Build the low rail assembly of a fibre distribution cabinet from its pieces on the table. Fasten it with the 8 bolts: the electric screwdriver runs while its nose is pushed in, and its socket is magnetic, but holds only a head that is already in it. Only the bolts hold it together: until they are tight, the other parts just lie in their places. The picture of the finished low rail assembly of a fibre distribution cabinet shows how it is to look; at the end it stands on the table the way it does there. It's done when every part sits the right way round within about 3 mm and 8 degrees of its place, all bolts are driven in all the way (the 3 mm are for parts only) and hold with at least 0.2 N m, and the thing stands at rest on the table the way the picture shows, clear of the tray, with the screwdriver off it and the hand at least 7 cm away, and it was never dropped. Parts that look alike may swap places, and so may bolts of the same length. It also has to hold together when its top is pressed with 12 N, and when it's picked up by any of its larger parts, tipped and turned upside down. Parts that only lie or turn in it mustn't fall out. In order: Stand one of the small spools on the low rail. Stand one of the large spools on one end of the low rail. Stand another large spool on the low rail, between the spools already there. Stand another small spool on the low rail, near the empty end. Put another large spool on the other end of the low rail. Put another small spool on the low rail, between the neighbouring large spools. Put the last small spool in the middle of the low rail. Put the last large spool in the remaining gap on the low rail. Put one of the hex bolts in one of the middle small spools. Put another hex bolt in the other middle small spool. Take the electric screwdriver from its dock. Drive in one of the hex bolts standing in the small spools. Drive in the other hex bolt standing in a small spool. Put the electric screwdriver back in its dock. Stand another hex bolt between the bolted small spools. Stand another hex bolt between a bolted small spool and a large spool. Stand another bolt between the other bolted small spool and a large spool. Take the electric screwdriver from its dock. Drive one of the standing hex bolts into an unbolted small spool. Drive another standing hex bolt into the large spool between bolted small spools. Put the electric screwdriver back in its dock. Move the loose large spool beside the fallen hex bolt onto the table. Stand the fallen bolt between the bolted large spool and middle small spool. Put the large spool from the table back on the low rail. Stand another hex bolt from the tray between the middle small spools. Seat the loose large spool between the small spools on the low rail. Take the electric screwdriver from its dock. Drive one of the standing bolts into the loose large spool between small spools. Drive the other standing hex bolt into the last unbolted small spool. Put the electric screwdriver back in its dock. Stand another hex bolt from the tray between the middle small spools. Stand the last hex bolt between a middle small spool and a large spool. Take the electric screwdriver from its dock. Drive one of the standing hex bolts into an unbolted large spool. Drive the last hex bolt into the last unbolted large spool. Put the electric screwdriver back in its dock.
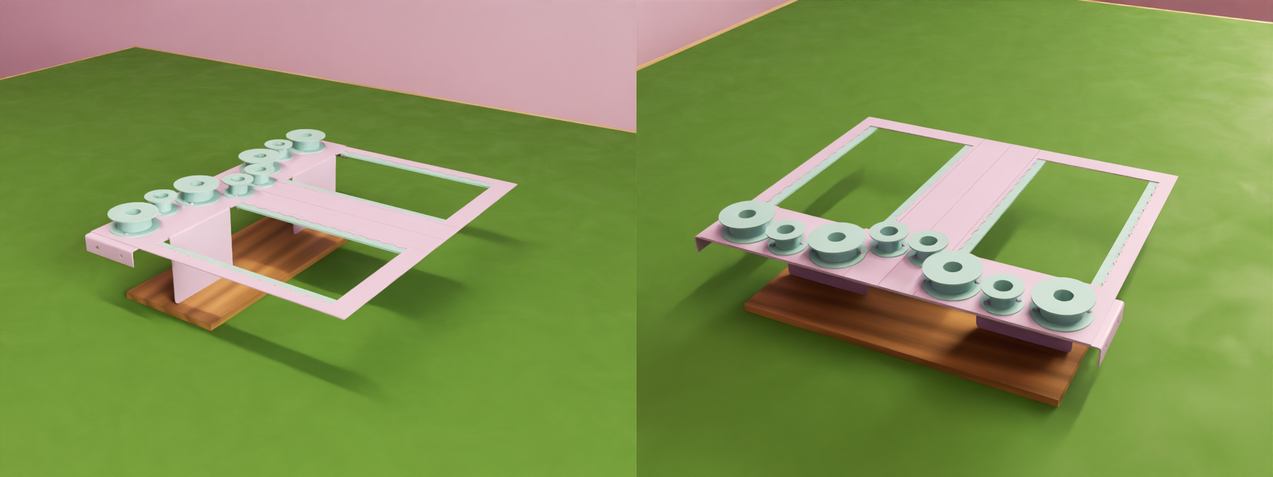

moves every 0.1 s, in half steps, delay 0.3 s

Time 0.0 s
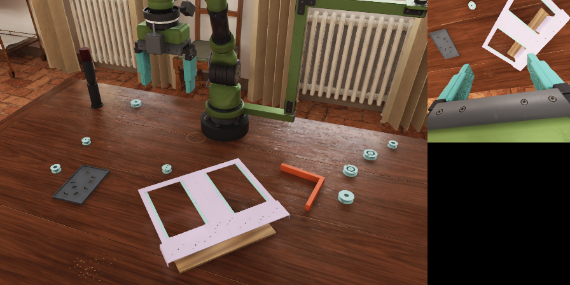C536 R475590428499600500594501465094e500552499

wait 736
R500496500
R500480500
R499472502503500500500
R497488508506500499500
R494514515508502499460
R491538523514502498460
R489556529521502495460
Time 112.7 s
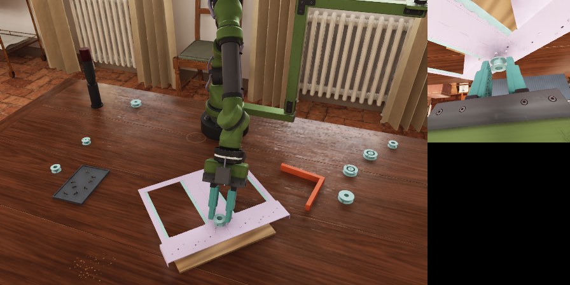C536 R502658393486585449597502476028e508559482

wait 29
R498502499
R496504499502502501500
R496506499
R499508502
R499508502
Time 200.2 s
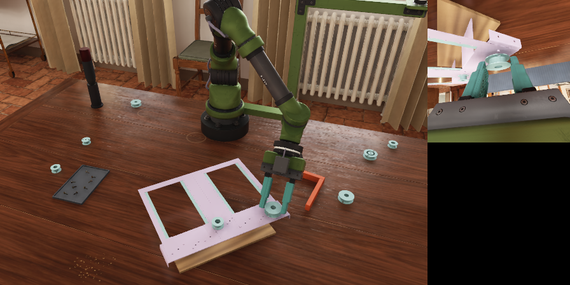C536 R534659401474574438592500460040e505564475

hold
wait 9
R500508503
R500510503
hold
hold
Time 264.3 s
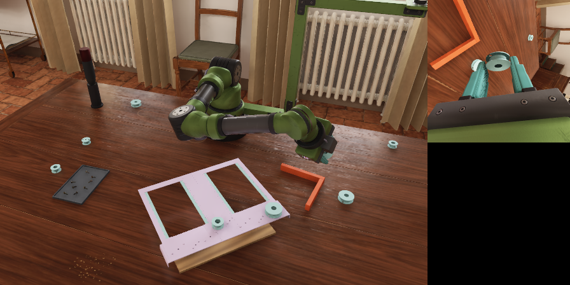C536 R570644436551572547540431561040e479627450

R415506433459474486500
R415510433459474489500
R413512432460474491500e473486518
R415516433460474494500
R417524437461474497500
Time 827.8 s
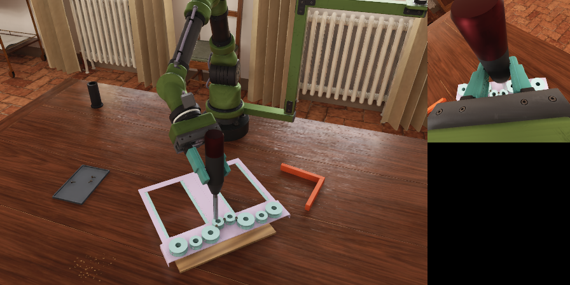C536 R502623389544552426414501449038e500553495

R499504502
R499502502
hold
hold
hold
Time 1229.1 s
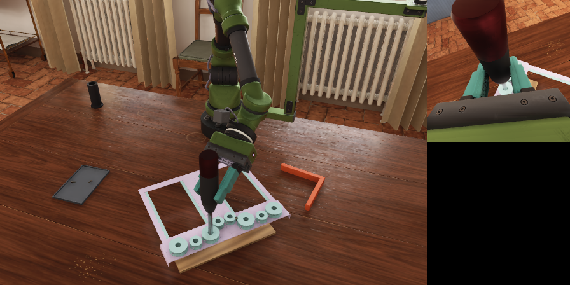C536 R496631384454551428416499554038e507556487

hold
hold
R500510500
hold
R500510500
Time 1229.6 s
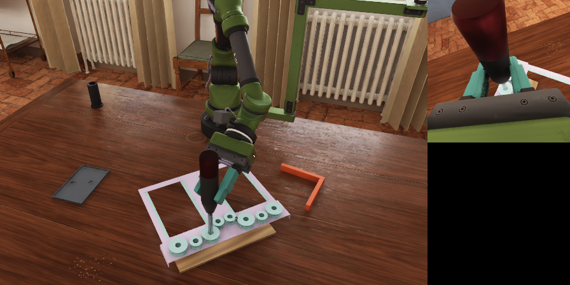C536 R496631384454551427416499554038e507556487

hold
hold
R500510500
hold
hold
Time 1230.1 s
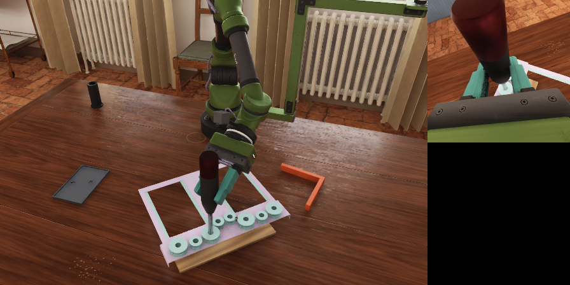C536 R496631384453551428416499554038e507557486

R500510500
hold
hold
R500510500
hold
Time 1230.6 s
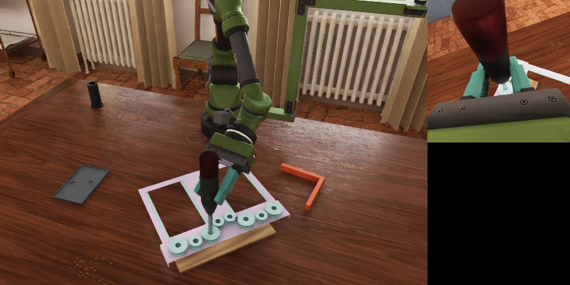C536 R496631384453551428416499554038e507557486

hold
R500510500
hold
hold
R500510500
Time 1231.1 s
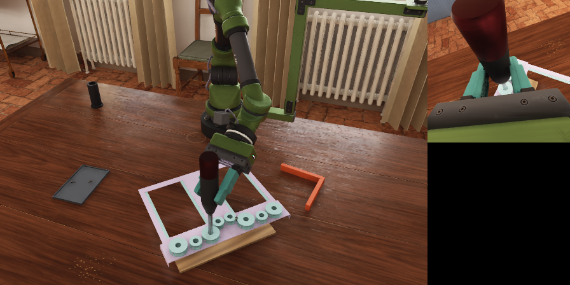C536 R496631384453551428416499554038e507557486

hold
R500510500
hold
R500512500
hold
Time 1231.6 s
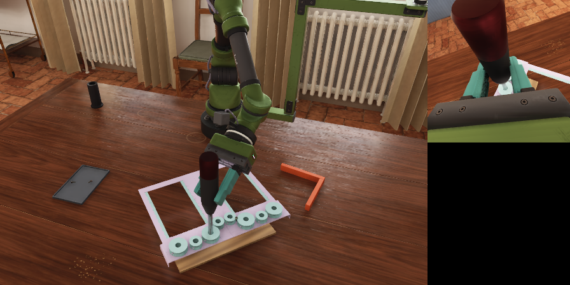C536 R496632384453551427416499554038e507557486

R500510500
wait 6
R500512500
hold
hold
Re539500500
hold
hold
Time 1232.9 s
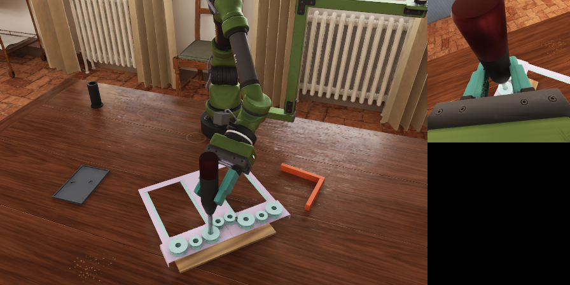C536 R496632384453551427416499554038e507557486

hold
hold
R500508500
R500502500500496500500
R500496500502494501500
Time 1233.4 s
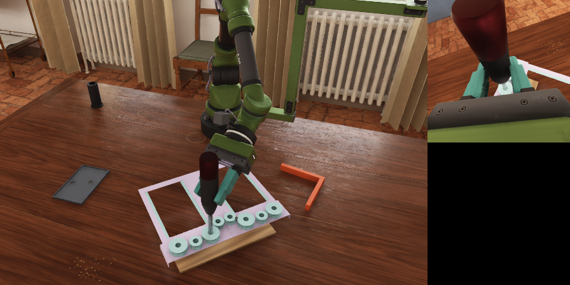C536 R496632384453551427416499554038e511556487

R500498500501494498500
R500500500501494498500
R501498498
hold
R500496500500500500500
R500494500
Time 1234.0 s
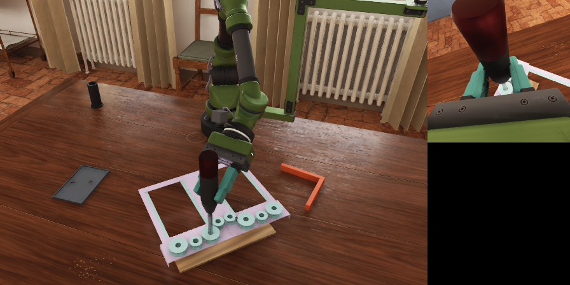C536 R496631384457551425413499549038e511556488

hold
R500492500
hold
R500492500
hold
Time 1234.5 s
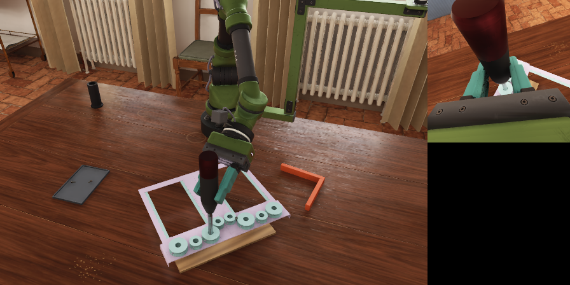C536 R496631383457551426413499549038e511556488

hold
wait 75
R500494500
R502484501
R502478504
R507478507
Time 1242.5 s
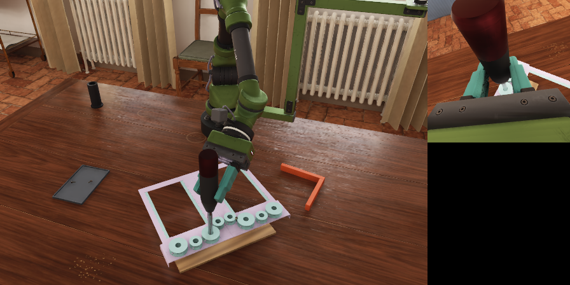C536 R496630383457551426413499549038e511555489

R516484511500502500500
R529490518500504500500
R537494524499504502500
R544496528499504502500
R541498529500504500500
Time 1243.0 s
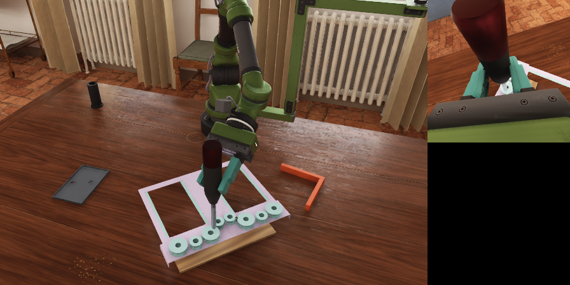C536 R498625385457551426413499550038e511554492

R536502525500504500500
R529504518
R519504511
R508504506
R503504502
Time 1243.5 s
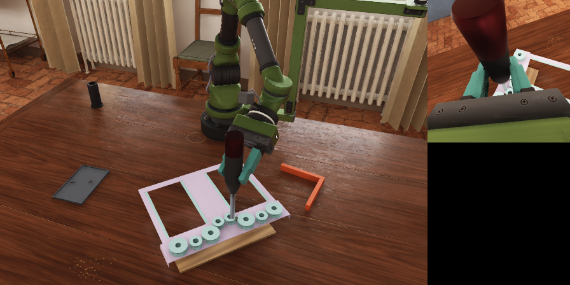C536 R509625392454551427415499553038e514553495

R500504500
hold
R500498500
hold
hold
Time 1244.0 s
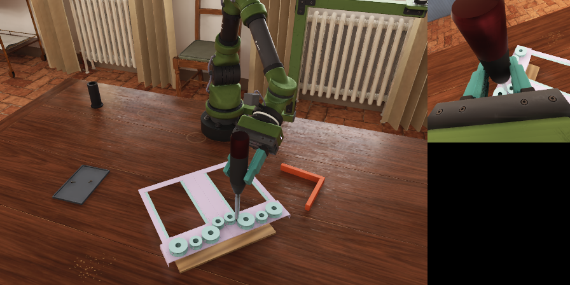C536 R511627394454551428415499553038e515553495

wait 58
R500500503
R499502504
R500502503
R500502500
hold
hold
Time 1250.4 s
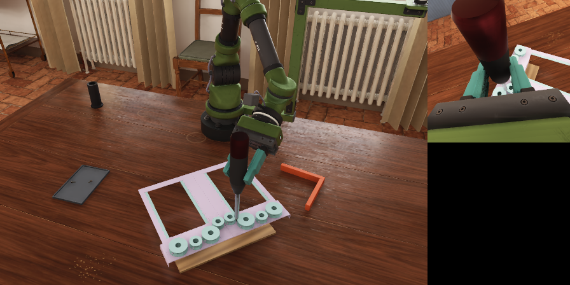C536 R511627394454551428415499553038e515553495

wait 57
R500502500
R500506500
R500508500
R500510500
R499508502500502500500
hold
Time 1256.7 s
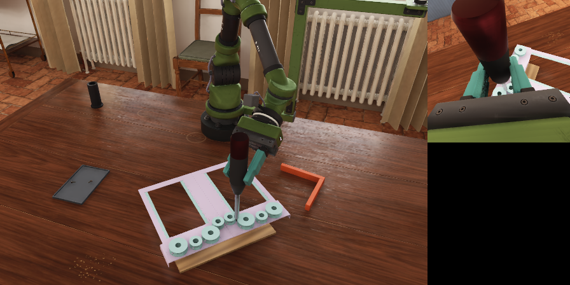C536 R511628394454551427415499553038e515553495

R500506500
hold
R500502500
R500500500
hold
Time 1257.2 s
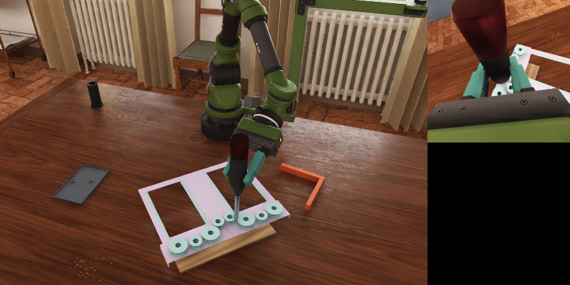C536 R511628394453550427416499554038e515553494

hold
hold
hold
hold
hold
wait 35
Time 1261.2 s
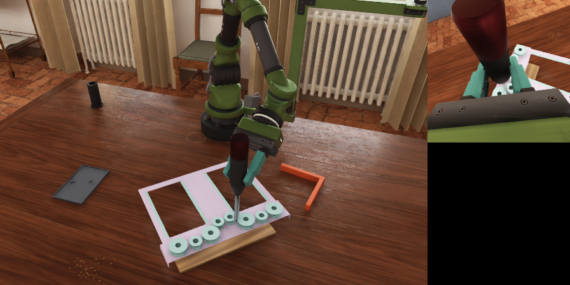C536 R511628394453550428416499554038e515553494

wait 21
R500500500
R499496502
R498494499
R500492497
R498490496
R497492493
R497492493
R499492494
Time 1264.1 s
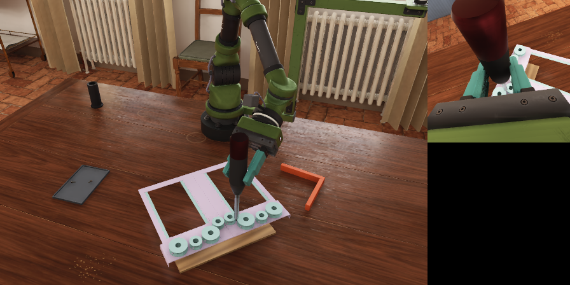C536 R511627394453551428416499554038e515553494

R497490493
R491486491
R482486487
R468488480
R458492473
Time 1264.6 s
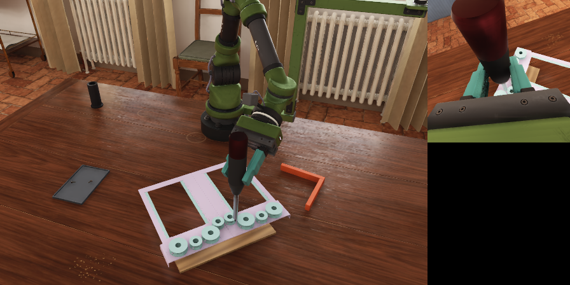C536 R510626392453551428416499554038e515553494

R450494467
R448498466
R447498468
R453500472
R460504477
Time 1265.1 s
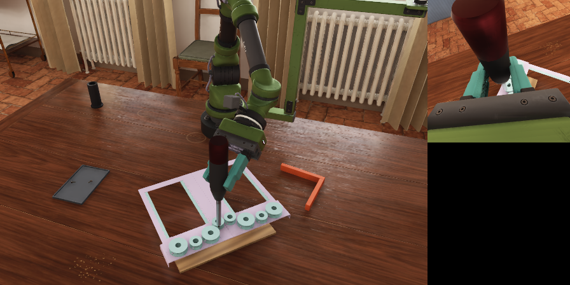C536 R499624385453551428416498554038e512554492

R473506483
R484510491
R495508497
R498506499
R500504500
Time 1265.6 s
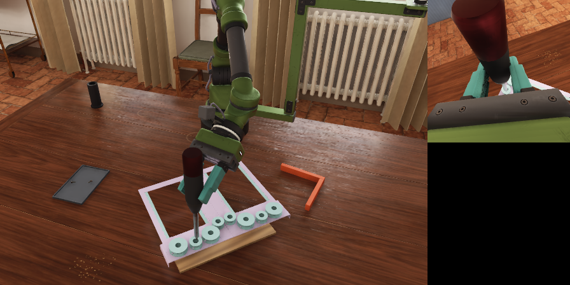C536 R488625378453551428416499554038e509556487

hold
hold
hold
hold
hold
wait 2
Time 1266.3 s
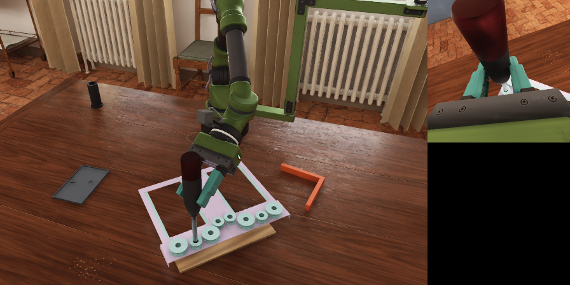C536 R488627378453551428416499554038e509557485

hold
hold
hold
hold
hold
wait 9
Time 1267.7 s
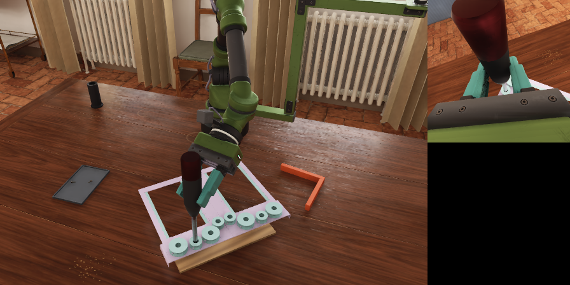C536 R488627378453551428416499554038e509557485

hold
hold
hold
hold
hold
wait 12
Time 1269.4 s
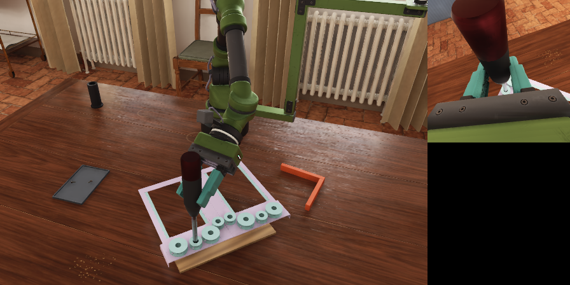C536 R488627378453551428416499554038e509557485

hold
hold
hold
hold
hold
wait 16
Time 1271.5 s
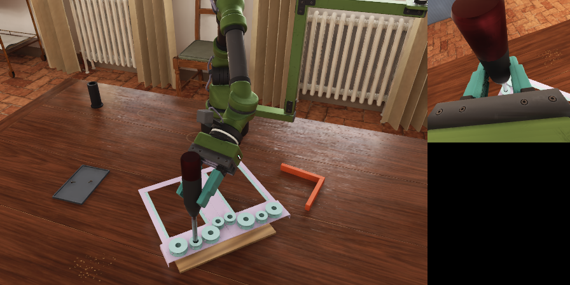C536 R488627378453551428416499554038e509557485

hold
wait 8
R500500500
R502502501
R502504501
R500504500
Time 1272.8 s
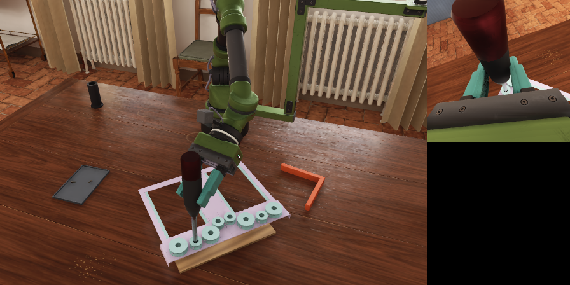C536 R488627378453551428416499554038e509557485

R500504500
R500504500
R500504500
R500504500
R502504501
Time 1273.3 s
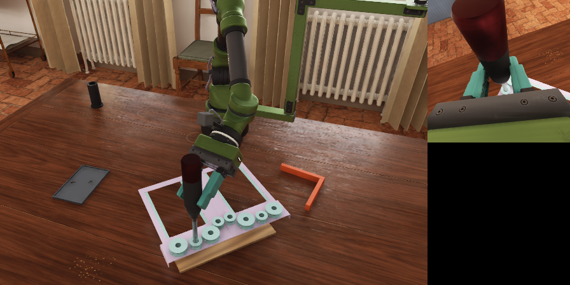C536 R488628378453551428416499554038e509557485

R502506501
R500508500
R500506500
hold
hold
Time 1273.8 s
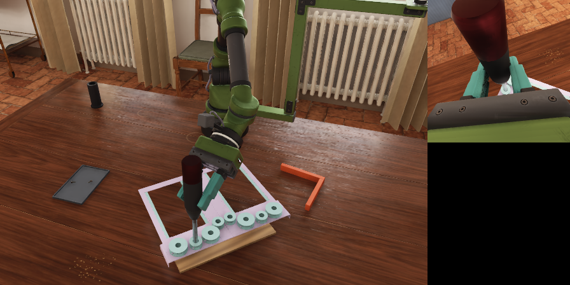C536 R488629378453550428416498554038e510558484

hold
hold
hold
R500506500
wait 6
Re510500500
hold
hold
hold
R500502500
hold
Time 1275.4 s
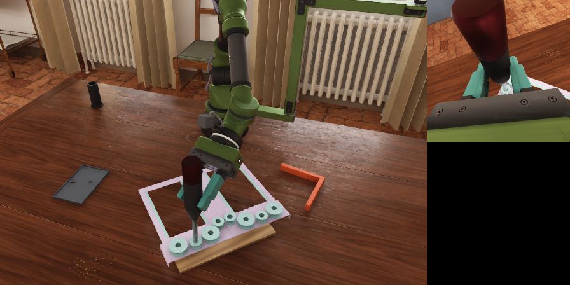C536 R488630378453551428416499554038e511558484

hold
hold
hold
hold
hold
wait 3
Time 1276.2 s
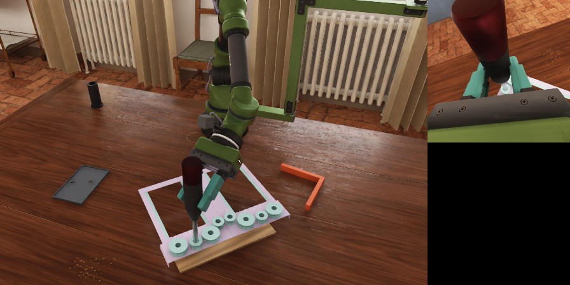C536 R488630378453551428416499554038e511558484

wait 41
R500502500
R500506500
hold
R500506500
R500506500
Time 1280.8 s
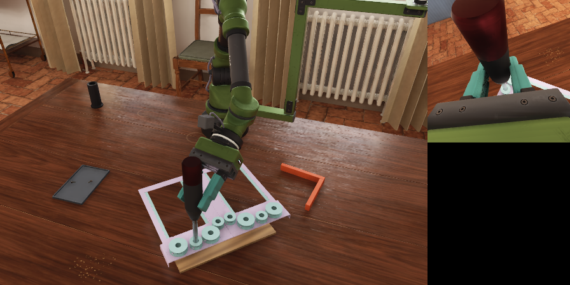C536 R488630378453551428416499554038e511558484

R500508500
hold
hold
R500508500
hold
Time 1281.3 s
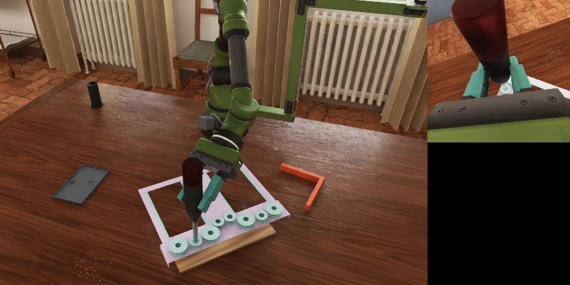C536 R488631378453550428416499554038e511558484

hold
hold
R498508499
hold
hold
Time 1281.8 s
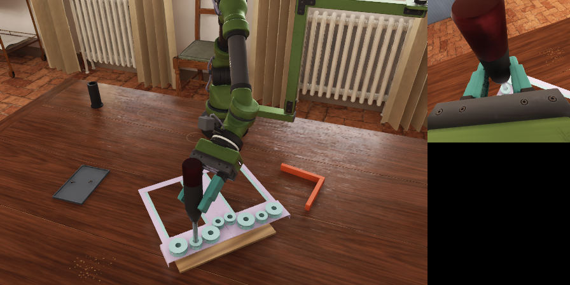C536 R488631378453550428416499554038e511558484

R500508500
hold
hold
hold
hold
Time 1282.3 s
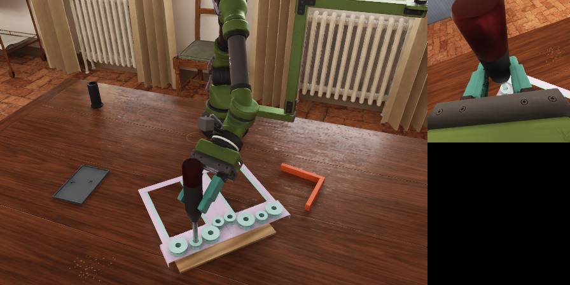C536 R488631378453550428416499554038e511558484

hold
hold
R500508500
hold
hold
